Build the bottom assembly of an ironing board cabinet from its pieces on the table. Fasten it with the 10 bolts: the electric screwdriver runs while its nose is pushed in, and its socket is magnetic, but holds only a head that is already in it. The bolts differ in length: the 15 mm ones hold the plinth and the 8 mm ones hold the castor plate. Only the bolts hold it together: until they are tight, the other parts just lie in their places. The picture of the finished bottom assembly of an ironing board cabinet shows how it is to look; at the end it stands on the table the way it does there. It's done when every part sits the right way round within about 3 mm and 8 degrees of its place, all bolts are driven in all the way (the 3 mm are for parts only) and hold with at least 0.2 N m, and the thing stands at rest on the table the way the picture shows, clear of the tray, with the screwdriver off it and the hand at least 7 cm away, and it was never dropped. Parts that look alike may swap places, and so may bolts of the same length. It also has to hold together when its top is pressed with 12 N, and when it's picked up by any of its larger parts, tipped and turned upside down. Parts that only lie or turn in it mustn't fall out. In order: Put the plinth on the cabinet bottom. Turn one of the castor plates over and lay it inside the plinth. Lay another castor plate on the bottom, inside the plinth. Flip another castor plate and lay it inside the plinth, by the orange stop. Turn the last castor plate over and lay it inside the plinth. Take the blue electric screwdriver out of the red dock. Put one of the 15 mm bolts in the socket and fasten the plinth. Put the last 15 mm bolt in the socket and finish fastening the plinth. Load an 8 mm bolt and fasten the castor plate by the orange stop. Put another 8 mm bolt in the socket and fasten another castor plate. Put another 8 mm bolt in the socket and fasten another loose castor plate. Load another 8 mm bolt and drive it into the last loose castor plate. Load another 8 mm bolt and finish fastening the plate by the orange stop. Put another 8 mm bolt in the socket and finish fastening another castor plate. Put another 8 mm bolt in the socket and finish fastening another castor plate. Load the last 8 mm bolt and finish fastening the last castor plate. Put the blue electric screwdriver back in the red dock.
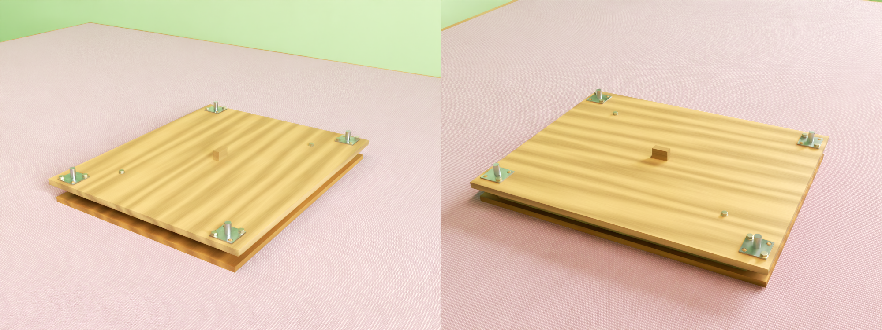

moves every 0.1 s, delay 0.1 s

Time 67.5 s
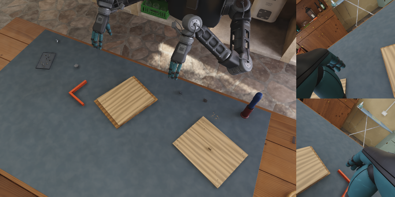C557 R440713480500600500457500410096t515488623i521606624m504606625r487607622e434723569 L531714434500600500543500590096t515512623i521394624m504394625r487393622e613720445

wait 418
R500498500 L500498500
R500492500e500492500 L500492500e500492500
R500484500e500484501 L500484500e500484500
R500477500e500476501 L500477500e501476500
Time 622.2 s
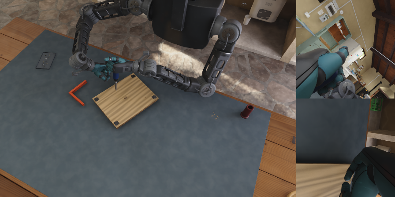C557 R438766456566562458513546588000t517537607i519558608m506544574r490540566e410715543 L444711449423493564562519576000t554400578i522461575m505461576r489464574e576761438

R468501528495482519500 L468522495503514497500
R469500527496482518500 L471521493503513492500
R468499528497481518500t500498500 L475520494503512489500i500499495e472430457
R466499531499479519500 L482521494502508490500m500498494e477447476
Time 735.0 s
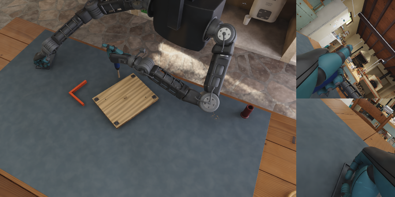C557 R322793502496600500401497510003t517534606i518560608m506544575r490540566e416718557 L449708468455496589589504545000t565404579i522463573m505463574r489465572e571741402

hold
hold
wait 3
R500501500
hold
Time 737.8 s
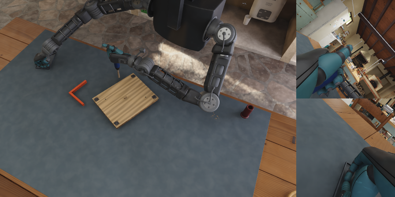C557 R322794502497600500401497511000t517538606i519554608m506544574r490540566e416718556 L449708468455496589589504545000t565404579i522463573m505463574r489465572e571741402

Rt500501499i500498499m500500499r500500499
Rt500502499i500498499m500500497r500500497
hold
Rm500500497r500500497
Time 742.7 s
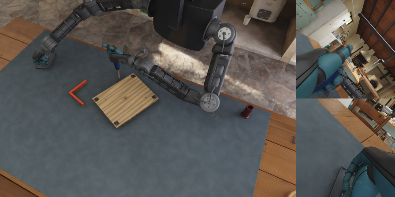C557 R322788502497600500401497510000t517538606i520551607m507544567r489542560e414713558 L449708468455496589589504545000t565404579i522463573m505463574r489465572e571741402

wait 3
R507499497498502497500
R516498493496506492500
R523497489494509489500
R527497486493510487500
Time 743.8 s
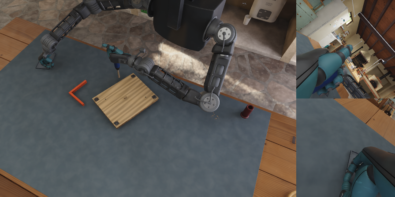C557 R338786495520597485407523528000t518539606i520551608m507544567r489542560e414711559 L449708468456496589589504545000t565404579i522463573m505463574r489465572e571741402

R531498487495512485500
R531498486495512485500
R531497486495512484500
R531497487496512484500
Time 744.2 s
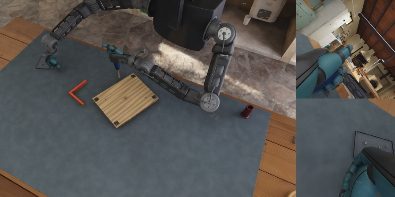C557 R352785489535589472420544540000t518539606i519551608m507544567r489542560e415711559 L449708468455496589589504545000t565404579i522463573m505463574r489465572e571741402

R532497487497512484500
R533498487498512485500
R534498487498512484500
R534498486499511484500
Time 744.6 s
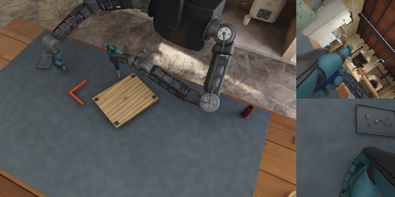C557 R365783483548578461440562550000t518539606i519551608m507544567r489542560e415712559 L449708468455496589589504545000t565404579i522463573m505463574r489465572e571741402

R532497486500511484500
R532496485500511484500
R532496486501512484500
R532496487502511484500
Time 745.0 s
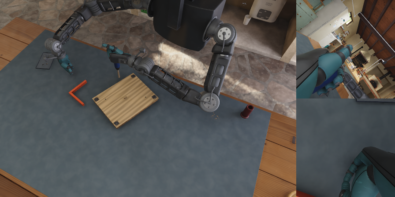C557 R380782476557566451464574558000t518539606i519551608m507544567r489542560e415714558 L449708468455496589589504545000t565404579i522463573m505463574r489465572e571741402

R532496487503511483500t500502499
R532495487503510483500
R532494488504510484500
R533493488505510484500
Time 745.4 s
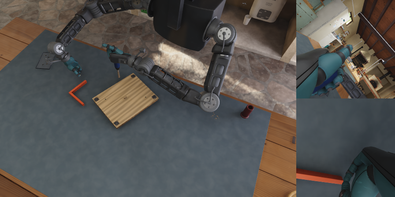C557 R393779471563554444492576564000t518539606i519551608m507544567r489542560e415717556 L449708468455496589589504545000t565404579i522463573m505463574r489465572e571741402

R533494488506509483500
R532494488506508483500
R532495488507508483500
R532494489508508484500
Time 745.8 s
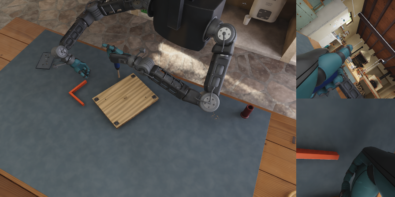C557 R407776465566543439518570569000t518539606i519551608m507544567r489542560e416720554 L449708468455496589589504545000t565404579i522463573m505463574r489465572e571741402

R531494489508507484500
R530492489509506484500
R530492488510505483500
R530491487510504483500
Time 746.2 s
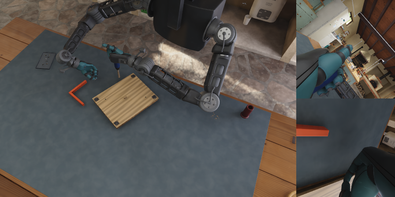C557 R420773461569535436540554574000t518539606i519551608m507544567r489542560e417724551 L449708468456496589589504545000t565404579i522463573m505463574r489465572e571741402

R530492488510504484500
R530492489511503484500
R529493490512502484500t499502499
R529493489512501484500
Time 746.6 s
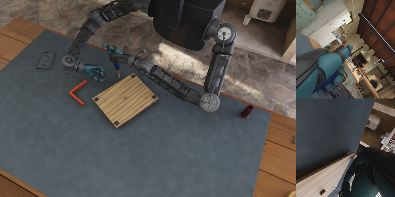C557 R433769456573529437555531578000t518539606i519551608m507544567r489542560e419729546 L449708468455496589589504545000t565404579i522463573m505463574r489465572e571741402

R528493489512500485500
R528493491511499486500
R525492494508499489500
R521492498505499493500
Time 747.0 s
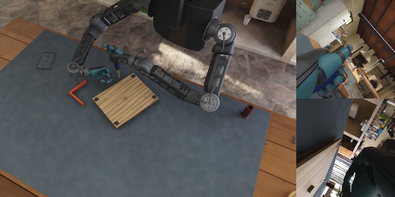C557 R445766452578523442559505581000t517539606i519551608m507544567r489542560e421734541 L449708468455496589589504545000t565404579i522463573m505463574r489465572e571741402

R516492501
R512493502501500499500
R507495502
hold
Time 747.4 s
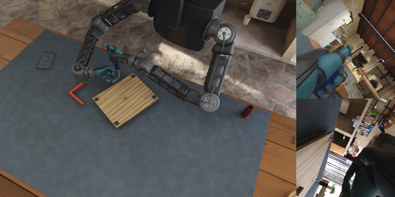C557 R453763451580521443558497581000t517539606i519551608m507544567r489542560e422735541 L449708468456496589589504545000t565404579i522463573m505463574r489465572e571741402

hold
R500500500
hold
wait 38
L501500501499502500500
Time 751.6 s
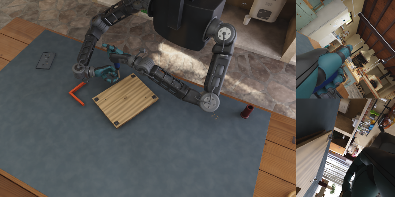C557 R453762452580521443558497581000t517539606i519551608m507544567r489542560e422735542 L449708468455496589589504545000t565404579i522463573m505463574r489465572e571741402

L503500503499507500500
L504499503499511500500
L504498501499512500500
L502499498499509500500
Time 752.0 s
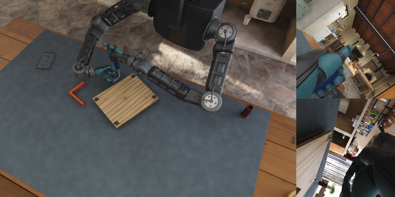C557 R453762452580520443558497581000t517539606i519551608m507544567r489542560e422735542 L451708470466496594594505535000t565404579i522463573m505463574r489465572e570729394

L502499497499508500500
L499501498500507499500e486447494
L495500496499505499500
L492502495r500499496
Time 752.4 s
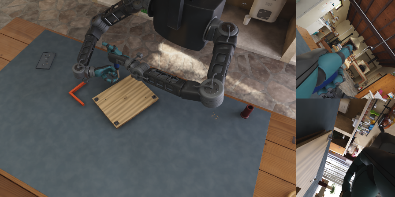C557 R453762452580520443558497581000t517539606i519551608m507544567r489542560e422735542 L452708469476495597597504525000t565404579i522463573m505463574r489465572e564698385

L492502496
L494502497
R500499500
hold
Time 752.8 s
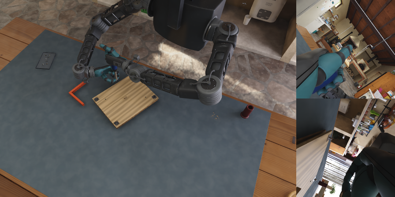C557 R453762452580521443558497581000t517539606i519551608m507544567r489542560e422735542 L449709467477496597597504523000t565404579i522463573m505463574r489465572e561694386

hold
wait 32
L500499501
hold
hold
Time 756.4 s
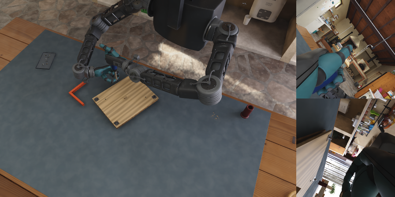C557 R453762452580521443558497581000t517539606i519551608m507544567r489542560e422734542 L449709467477496597597504523000t565404579i522463573m505463574r489465572e561694386

hold
L500500500
hold
L500501500
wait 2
L499500500
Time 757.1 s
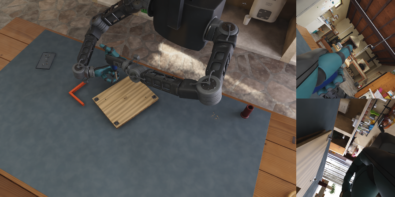C557 R453762452580521443558497581000t517539606i519551608m507544567r489542560e422734542 L449710467477496597597504523000t565404579i522463573m505463574r489465572e561694386

hold
hold
L500500499
L500501499
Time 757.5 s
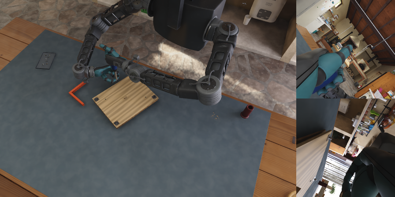C557 R453762452580521443558497581000t517539606i519551608m507544567r489542560e422734542 L449710467477496597597504523000t565404579i522463573m505463574r489465572e561694386

hold
hold
L501500500
hold
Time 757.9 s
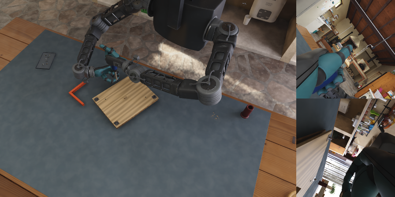C557 R453762452580521443558497581000t517539606i519552608m507544567r489542560e422734542 L449710467477496597597504523000t565404579i522463573m505463574r489465572e561695386

L500500500
L499500501
hold
hold
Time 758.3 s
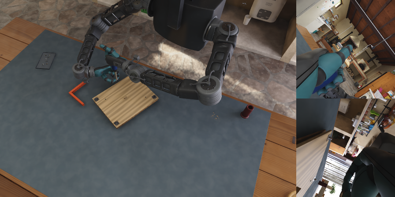C557 R453762452580521443558497581000t517539606i519552608m507544567r489542560e422734542 L449710467477496597597504523000t565404579i522463573m505463574r489465572e561695386

hold
L499500500
hold
L499500499
hold
L500499499
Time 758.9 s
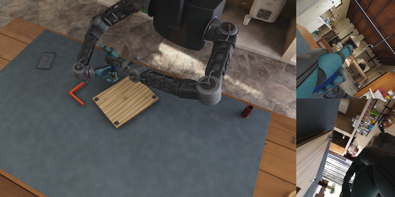C557 R453762452580520443558497581000t517539606i519552608m507544567r489542560e422734542 L449710467477496597597504523000t565404579i522463573m505463574r489465572e560695386

L501499499
Rt500501500 L501500499
L500500500
hold
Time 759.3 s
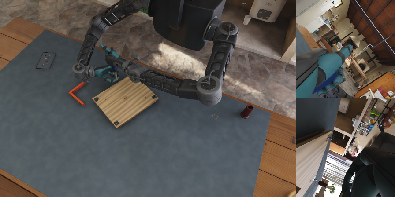C557 R453762452580520443558497581000t517539606i519552608m507544567r489542560e422734542 L449710467477496597597504523000t565404579i522463573m505463574r489465572e561695386

Rt500502499
L500500500
hold
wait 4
Le505522500
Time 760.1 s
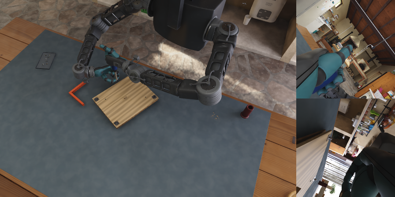C557 R453762452580520443558497581000t518538606i519551608m507544567r489542560e422734542 L449710467477496597597504523000t565404579i522463573m505463574r489465572e561695386

hold
L500500500500500500500
hold
hold
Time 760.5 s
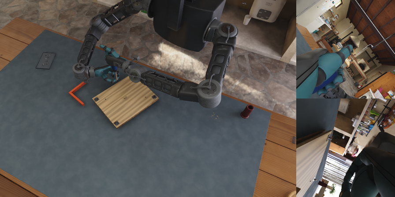C557 R454762452580520443558497581000t518538606i519551608m507544567r489542560e422736542 L449710467477496597597504523000t565404579i522463573m505463574r489465572e562700386

L500499500
L500498500
L499496499
L499494499
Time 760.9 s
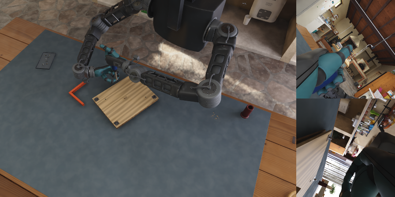C557 R453762452580520443558497581000t518539606i519551608m507544567r489542560e422736542 L449710467477496597597504523000t565404579i522463573m505463574r489465572e562700386

L500494500
Rt500501500 L501494501
R500501500t500502500i500499500 L503495502
L508495504
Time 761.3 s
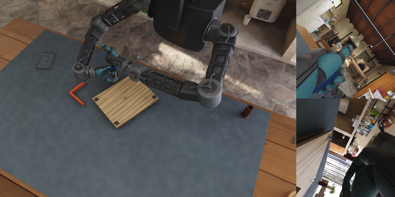C557 R453762452580521443558497581000t518539606i520550607m507544567r489542560e422736542 L449708467477496597597504523000t565404579i522463573m505463574r489465572e562699386

Rt500502499 L511497506
Rt500502499i500498499 L512499506
L509500505
hold
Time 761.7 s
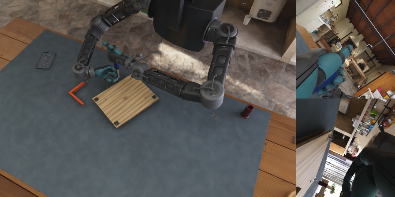C557 R453762452580521443558497581000t518540606i519550607m507544567r489542560e422736542 L453707469477496597597504523000t565404579i522463573m505463574r489465572e565702385

hold
hold
hold
hold
hold
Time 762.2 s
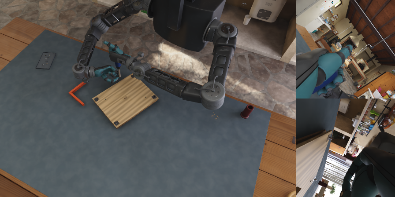C557 R453762452580521443558497581000t517540606i519550607m507544567r489542560e422736542 L454707470477496597597504523000t565404579i522463573m505463574r489465572e566703385

L500499500
hold
hold
hold
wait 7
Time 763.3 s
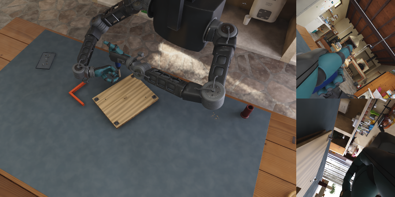C557 R453762452580521443558497581000t517540606i519550607m507544567r489542560e422736542 L454707470477496597597504523000t565404579i522463573m505463574r489465572e566702385

hold
hold
hold
hold
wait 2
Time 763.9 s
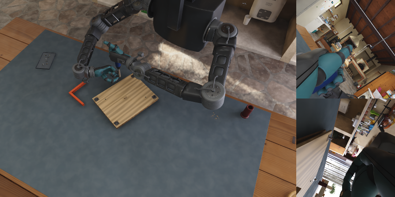C557 R453762452580521443558497581000t517540606i519550607m507544567r489542560e422736542 L454707470477496597597504523000t565404579i522463573m505463574r489465572e566702385

hold
hold
hold
hold
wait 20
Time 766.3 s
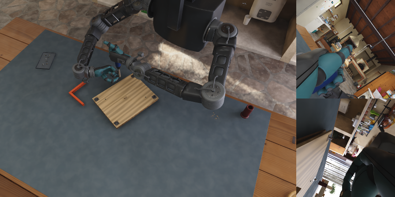C557 R453762452580521443558497581000t517540606i519550607m507544567r489542560e422736542 L454707470477496597597504523000t565404579i522463573m505463574r489465572e566702385

hold
hold
hold
hold
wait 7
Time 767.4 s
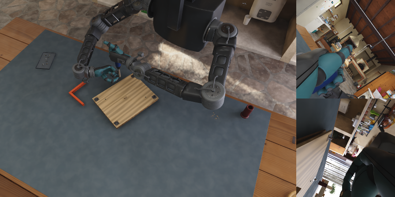C557 R453762452580521443558497581000t517540606i519550607m507544567r489542560e422736542 L454707470477496597597504523000t565404579i522463573m505463574r489465572e566702385

hold
hold
hold
hold
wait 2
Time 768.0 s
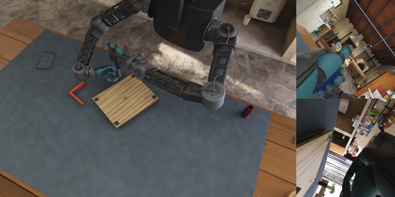C557 R453762452580521443558497581000t517540606i519550607m507544567r489542560e422736542 L454707470477496597597504523000t565404579i522463573m505463574r489465572e566702385

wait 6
R499500501500500501500
R493501505497500507500
R486502510493500514500
R478502516490499521500t500501499i500500499m500500501r500500501
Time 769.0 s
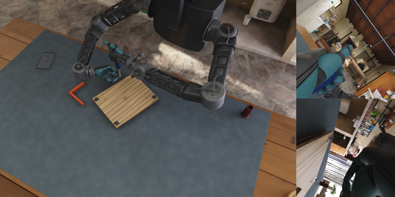C557 R453763452579523443558500581000t517540606i519550607m507544567r489542560e421735543 L454707470477496597597504523000t565404579i522463573m505463574r489465572e566702385

R474502519488497525500t500499500i499504500m500501503r501499504 L499500500
R472502521488494528500t500497501i499506501m500501504r501499505 L492503497499498500500
R471503520489492528500t500496501i499507501m499501504r500499505 L483507493499496501500
R470502521490490527500 L471510488499493501500
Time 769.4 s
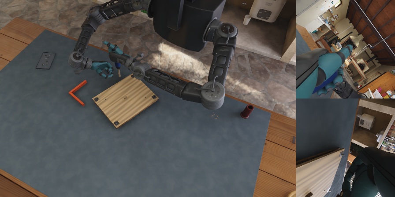C557 R442764460571539441550532581000t517539606i519554607m507544570r490541563e418725553 L453708469476496597597504524000t565404579i522463573m505463574r489465572e566703385

R470501521491488527500t500497500i500503500m500500502 L462513483499490501500
R471501522493486527500 L457516480499488501500
R471501522495485526500t500498500i500502500m500499501 L456517478499487501500
R471499523497483526500m500499501 L456517476500487500500
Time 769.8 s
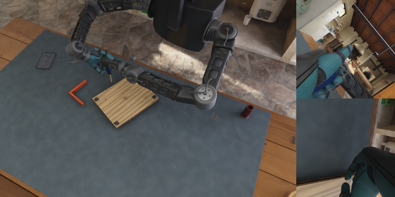C557 R430766469561557446518557581001t517535607i519559608m506545573r490540566e416714561 L438713463464496593593506536000t565404579i522463573m505463574r489465572e559714390

R470497523498482525500 L456518475500486500500
R469495524500482525500 L456518475500486499500
R470495525502481524500 L457518476500486499500
R472495524505481524500 L465518480500488499500
